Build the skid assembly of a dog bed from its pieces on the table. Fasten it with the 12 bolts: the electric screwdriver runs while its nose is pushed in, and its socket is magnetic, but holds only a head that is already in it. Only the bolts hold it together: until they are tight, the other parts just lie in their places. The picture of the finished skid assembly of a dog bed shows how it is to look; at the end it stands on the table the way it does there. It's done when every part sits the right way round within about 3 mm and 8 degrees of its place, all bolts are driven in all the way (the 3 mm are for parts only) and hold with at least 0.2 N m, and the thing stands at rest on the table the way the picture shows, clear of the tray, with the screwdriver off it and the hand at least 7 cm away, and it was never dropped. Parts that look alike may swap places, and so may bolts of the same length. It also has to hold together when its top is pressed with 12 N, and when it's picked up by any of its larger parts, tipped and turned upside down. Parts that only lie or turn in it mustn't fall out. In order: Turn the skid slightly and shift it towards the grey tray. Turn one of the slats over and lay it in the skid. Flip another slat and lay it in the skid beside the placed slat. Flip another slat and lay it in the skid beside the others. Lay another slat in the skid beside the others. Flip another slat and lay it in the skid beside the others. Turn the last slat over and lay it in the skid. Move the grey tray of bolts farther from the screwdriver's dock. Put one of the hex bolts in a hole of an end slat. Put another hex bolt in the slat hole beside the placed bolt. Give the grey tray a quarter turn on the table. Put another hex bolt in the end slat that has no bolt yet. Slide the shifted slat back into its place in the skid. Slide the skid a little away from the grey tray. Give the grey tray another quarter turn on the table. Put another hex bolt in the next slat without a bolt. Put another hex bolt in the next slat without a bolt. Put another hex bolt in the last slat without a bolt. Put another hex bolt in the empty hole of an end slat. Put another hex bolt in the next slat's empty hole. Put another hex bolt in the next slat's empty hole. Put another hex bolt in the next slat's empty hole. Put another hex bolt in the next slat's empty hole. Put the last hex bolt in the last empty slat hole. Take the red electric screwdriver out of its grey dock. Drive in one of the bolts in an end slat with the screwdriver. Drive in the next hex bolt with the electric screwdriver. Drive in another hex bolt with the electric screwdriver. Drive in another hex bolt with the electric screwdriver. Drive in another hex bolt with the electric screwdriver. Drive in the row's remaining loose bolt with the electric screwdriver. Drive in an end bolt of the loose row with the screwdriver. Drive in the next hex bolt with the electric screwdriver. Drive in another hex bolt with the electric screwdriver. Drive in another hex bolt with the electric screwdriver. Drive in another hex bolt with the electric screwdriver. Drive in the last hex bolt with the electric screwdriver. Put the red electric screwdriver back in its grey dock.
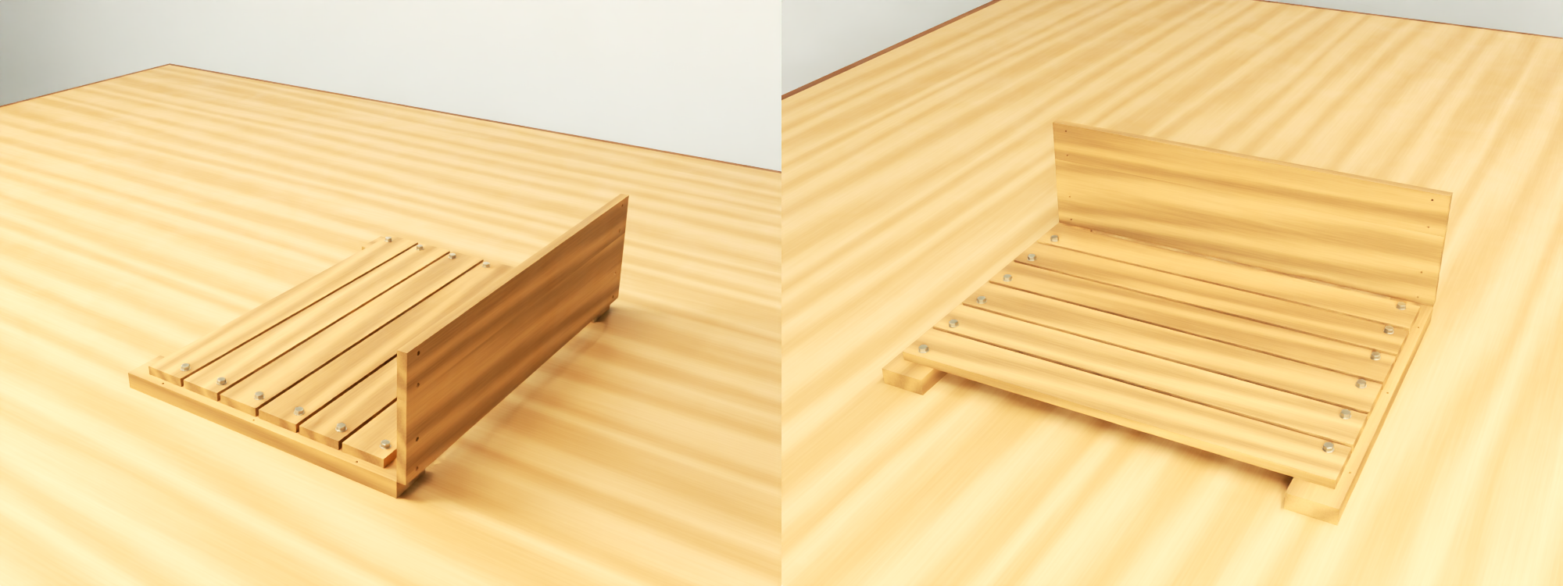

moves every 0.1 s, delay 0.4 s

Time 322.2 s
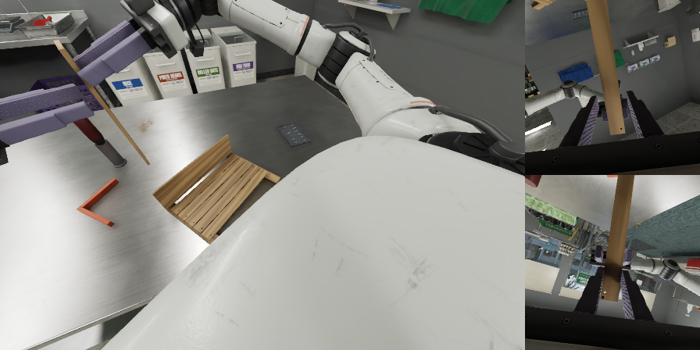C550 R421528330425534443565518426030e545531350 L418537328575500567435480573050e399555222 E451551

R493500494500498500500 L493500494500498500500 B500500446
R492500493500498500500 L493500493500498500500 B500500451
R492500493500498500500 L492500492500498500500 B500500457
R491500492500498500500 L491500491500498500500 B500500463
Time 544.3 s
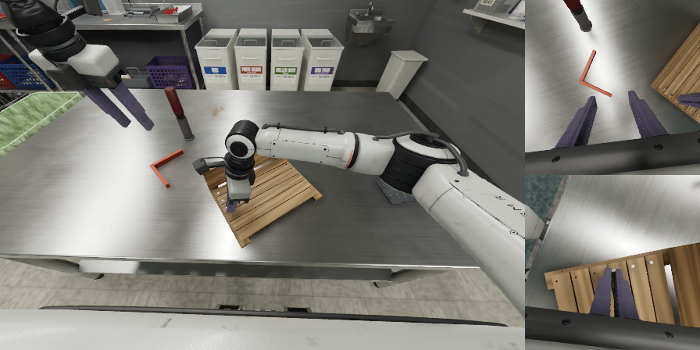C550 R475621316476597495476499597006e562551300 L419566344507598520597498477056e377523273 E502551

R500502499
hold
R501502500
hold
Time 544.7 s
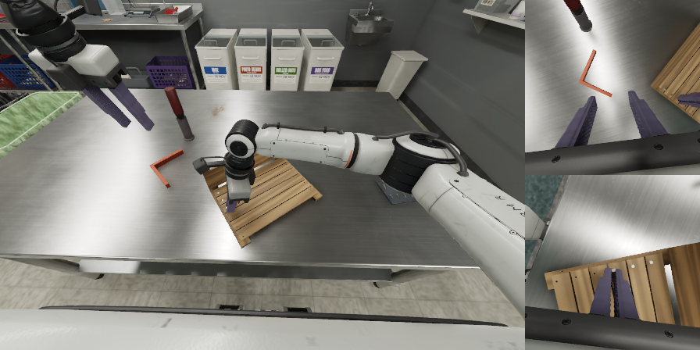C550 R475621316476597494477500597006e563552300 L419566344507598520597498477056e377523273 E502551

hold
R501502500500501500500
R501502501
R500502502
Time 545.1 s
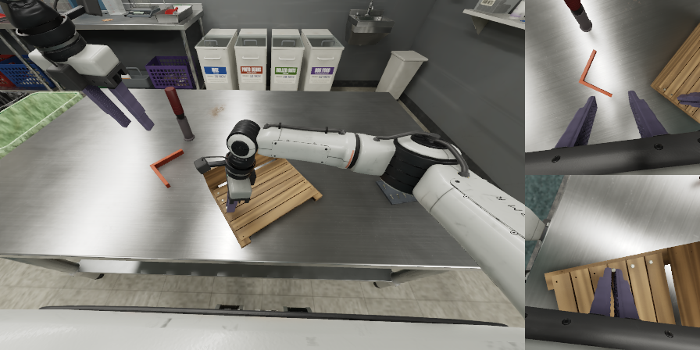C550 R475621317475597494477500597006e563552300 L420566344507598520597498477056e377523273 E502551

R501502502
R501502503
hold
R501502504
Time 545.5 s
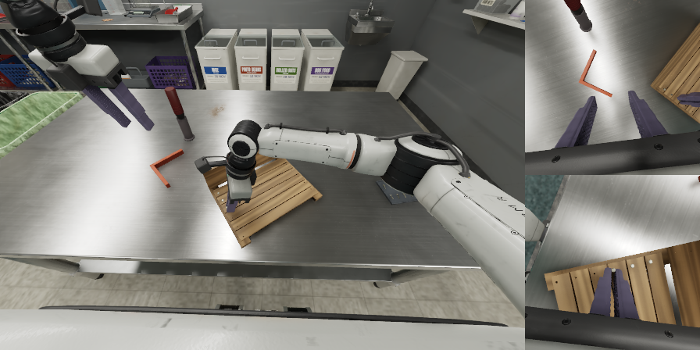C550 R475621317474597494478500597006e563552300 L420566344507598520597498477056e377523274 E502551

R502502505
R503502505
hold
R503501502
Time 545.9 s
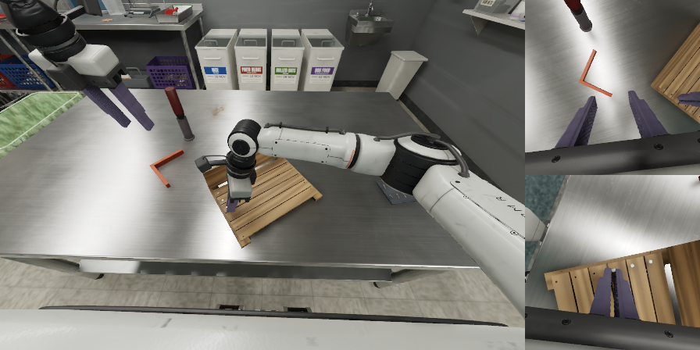C550 R475621317475596494477501597006e563552300 L420566344507598520597498477056e377523274 E502551

R503500501501499499500
R502498501
R501499500
R500501500500500500500
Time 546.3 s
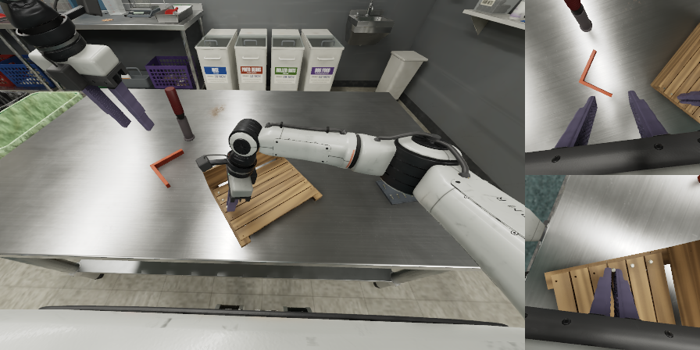C550 R476621317474596494477500597006e564552300 L420566344507598520597498477056e377523274 E502551

R500502500
R500502500
R500502500
R500503500
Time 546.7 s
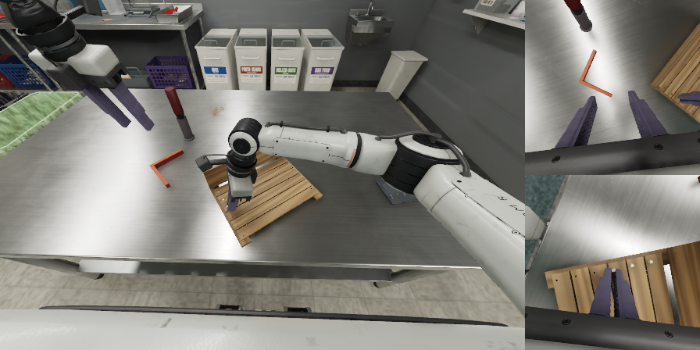C550 R476621317475597494476500597006e564552300 L420566344507598520597498477056e377523273 E502551

hold
hold
R501502499
R499502497
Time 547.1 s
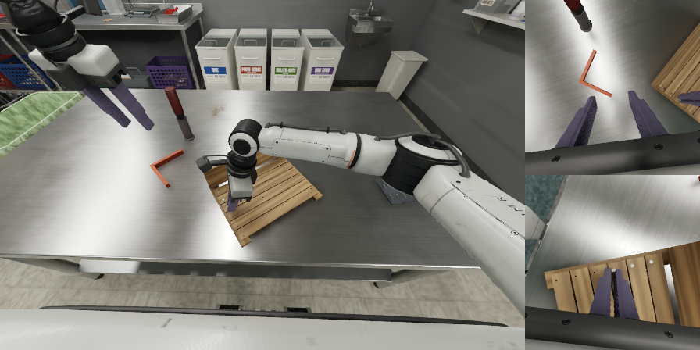C550 R476621317475597494476500597006e564552300 L420566344507598520597498477056e377523273 E502551

R497502496
R498502497
R498502498
hold
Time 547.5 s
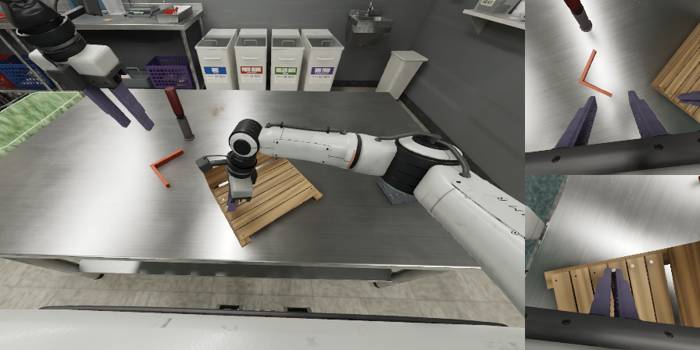C550 R476621317474597494477500597006e564552300 L420566344507598520597498477056e377523273 E502551

R497502498
hold
R498501499
hold
R499501500
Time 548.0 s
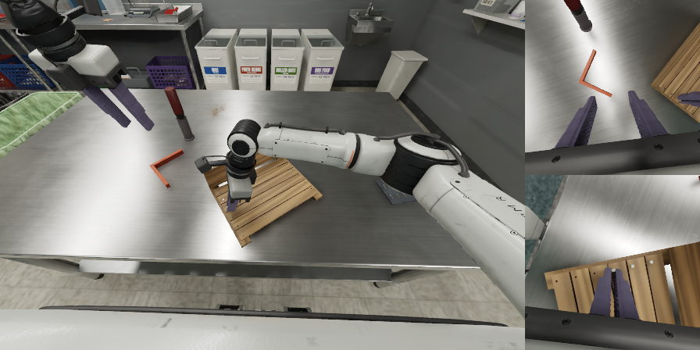C550 R476621317475597494477500597006e563552300 L419566344507598520597498477056e377523273 E502551

hold
R501502500
R502502500
hold
R503502500
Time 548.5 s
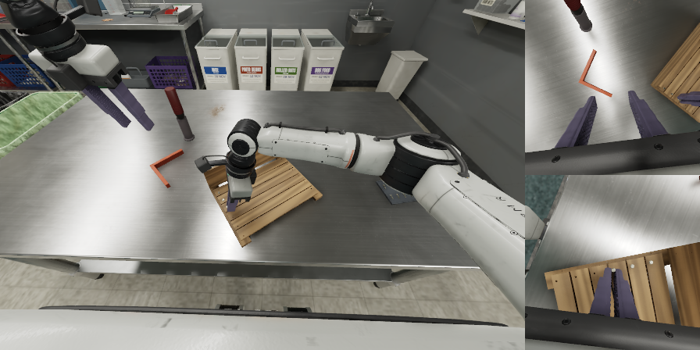C550 R476621317475597494476500597006e563552300 L419566344507598520597498477056e377523273 E502551

R504502500
R505502499
R506502499
hold
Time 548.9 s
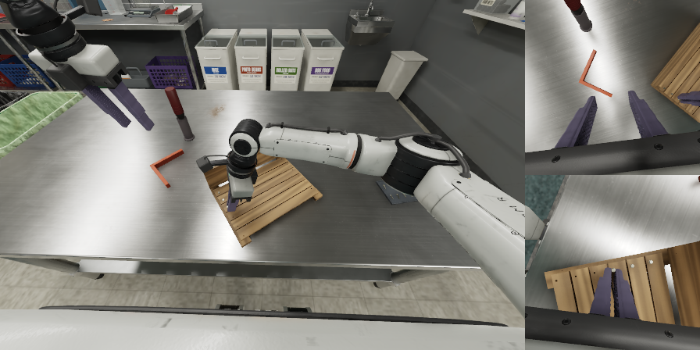C550 R476621317474596494476500597006e564552300 L420566344507598520597498477056e377523273 E502551

R503503499
hold
R501502500
hold
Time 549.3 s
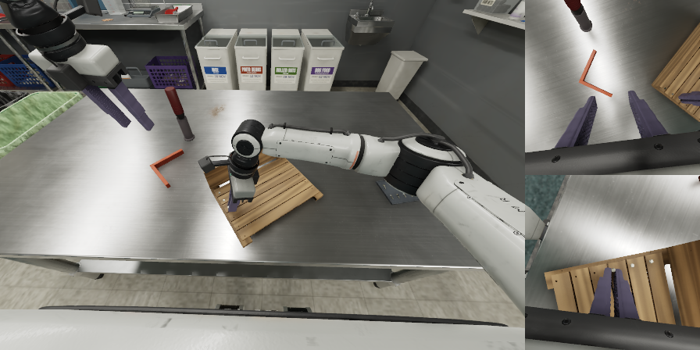C550 R477621317473596494476499597006e566552299 L420566344507598520597498477056e377523273 E502551

R500502500500501499500
hold
hold
R500502499
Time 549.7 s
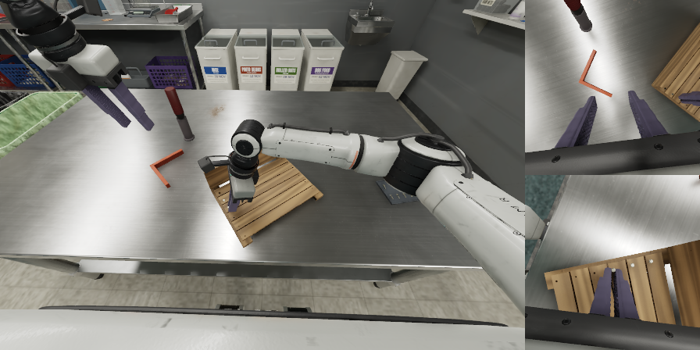C550 R477621317474596494476500597006e565552299 L420566344507598520597498477056e377523273 E502551

hold
R501502498
R501502497
R500502496
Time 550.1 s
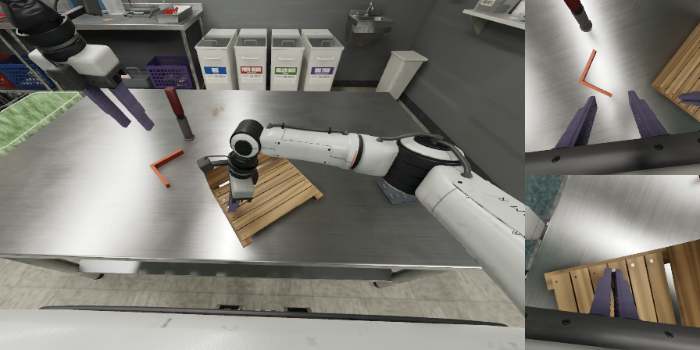C550 R477621317475597494477500597006e565552300 L420566344507598520597498477056e377523273 E502551

hold
R501502495
R500502494
hold
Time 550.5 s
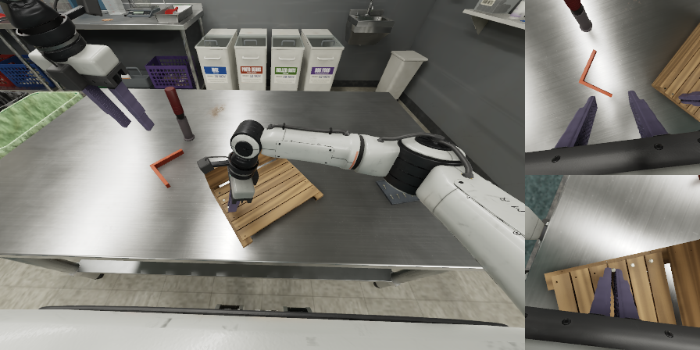C550 R477621317474597495478499597006e565552299 L420566344507598520597498477056e377523273 E502551

R499502495
R499502496498500500500
R499502497498501500500
R499502498
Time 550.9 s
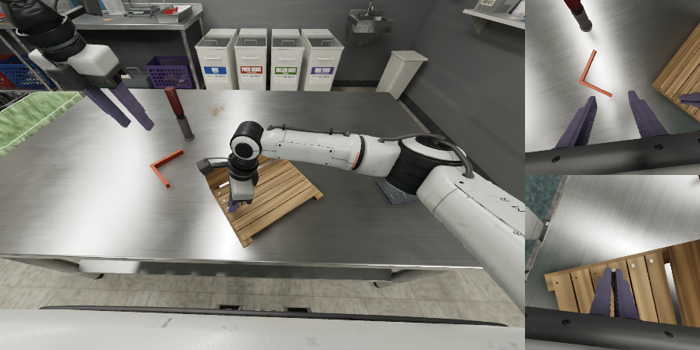C550 R477621316475597496478499597006e565552299 L419566344507598520597498477056e377523273 E502551

R499502499499501500500
hold
R499502500
R500502500
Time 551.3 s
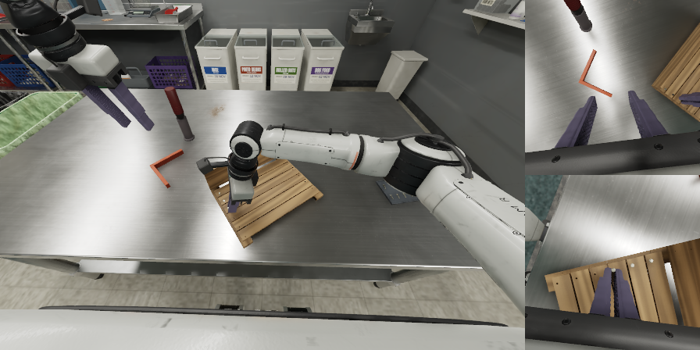C550 R477621316475597495479500598006e565552299 L420566344507598520597498477056e377523273 E502551

hold
R499502499
R498502499
hold
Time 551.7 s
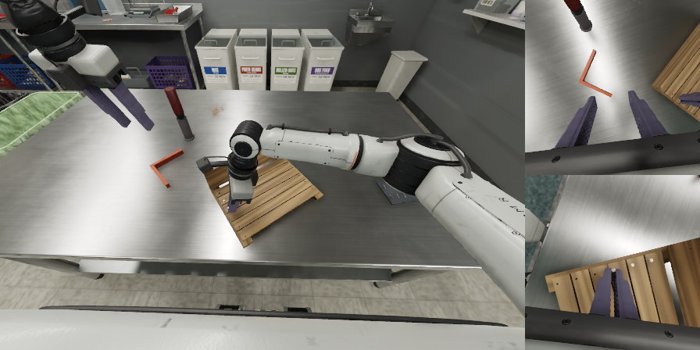C550 R477621316475597494480500598006e565552299 L420566344507598520597498477056e377523273 E502551

R497501499
R496501498
R495502498
R494501498500500501500
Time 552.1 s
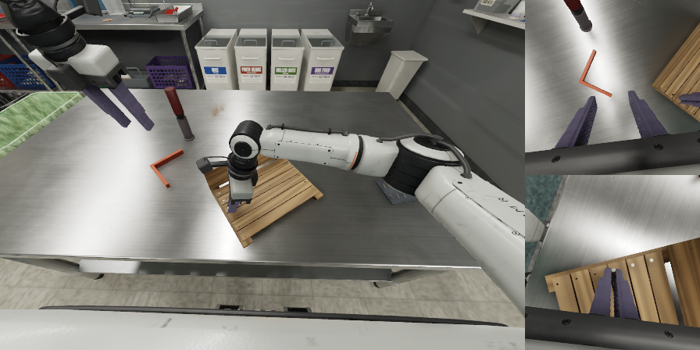C550 R477621316475597495480500598006e564552299 L419566344507598520597498477056e377523273 E502551

hold
hold
R497501498
R499501498
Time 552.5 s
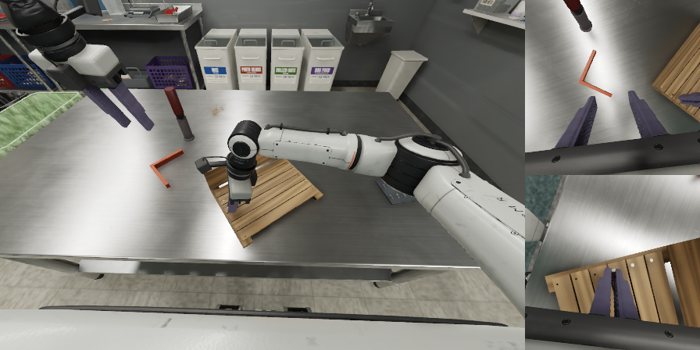C550 R476621316476597495480500598006e563552300 L419566344507598520597498477056e377523273 E502551

hold
R500501499
hold
R500502499
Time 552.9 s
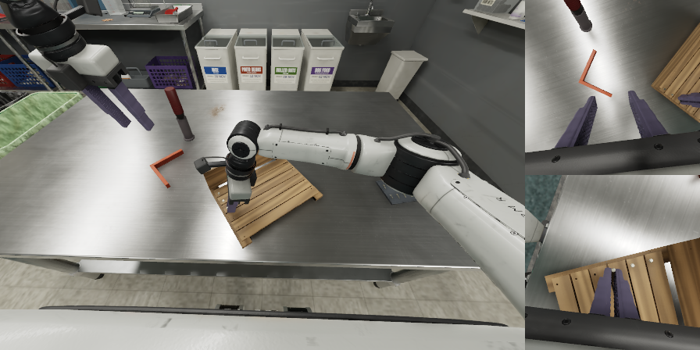C550 R476621316475597495480500598006e564552299 L419566344507598520597498477056e377523273 E502551

R500502500500501500500
hold
hold
R499502500
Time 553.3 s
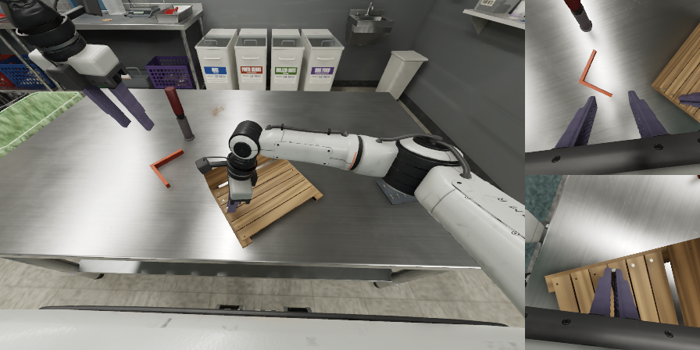C550 R476621316474597495480500598006e564553299 L420566344507598520597498477056e377523273 E502551

R498502501
hold
R497501502
R497501503
R496501504
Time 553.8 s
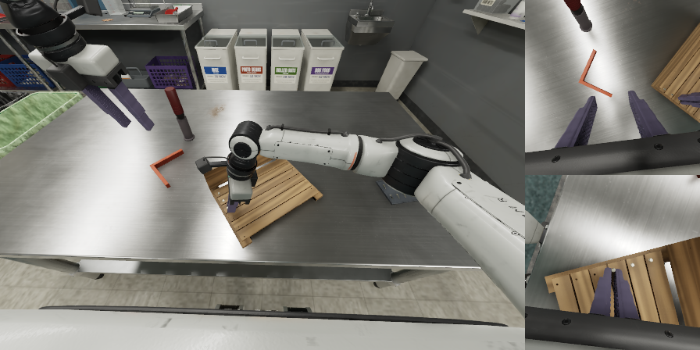C550 R476621316475597495481500598006e564553300 L419566344507598520597498477056e377523273 E502551

hold
R498501502500500501500
R499501501500499501500
R500501500
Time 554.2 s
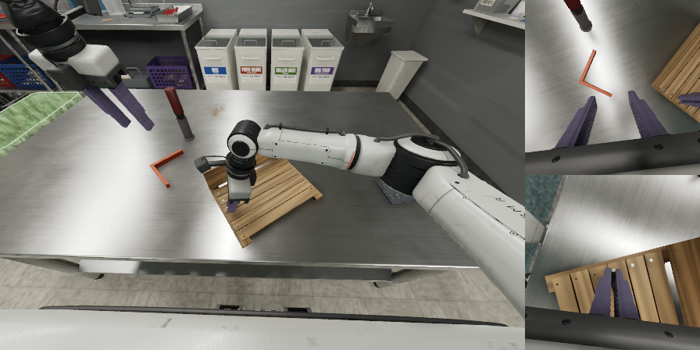C550 R476621317475597494481501598006e563552300 L419566344507598520597498477056e377523274 E502551

hold
R501501500
hold
R501502499
